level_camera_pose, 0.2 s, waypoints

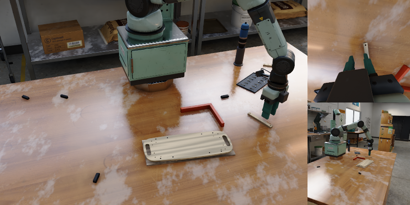R 444 745 946, -1 100 0, -79 0 -62, 30. Camera 1541, 0 59 81, 100 0 0
R611686487499600500421500438030

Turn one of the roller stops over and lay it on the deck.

R605688485499600500421500438030
